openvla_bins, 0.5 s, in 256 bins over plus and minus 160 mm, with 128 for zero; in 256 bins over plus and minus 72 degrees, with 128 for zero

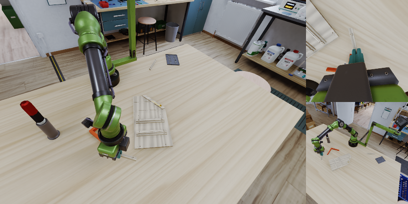R -127 180 489, -9 67 74, -24 70 -67, 3. Camera 584, 8 -66 -74

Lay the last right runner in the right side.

204 114 168 130 111 108 1
